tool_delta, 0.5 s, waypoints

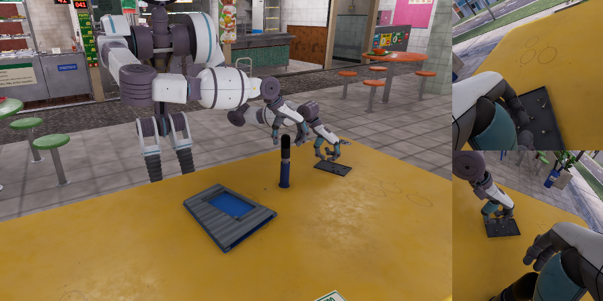R 233 491 1152, -7 100 3, 99 7 10, 69, tips 21 14 153, 34 103 154, 9 103 154. L 457 668 1322, -5 99 -11, -86 2 51, 0, tips 24 -43 133, 27 -73 136, 9 -54 93. Base. Camera 1458, -1 42 91, 100 3 0

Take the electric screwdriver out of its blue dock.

R498504553501500500499t500501500i500500500m500500500 L500500500500500500499t500500501m500500500 B500500500
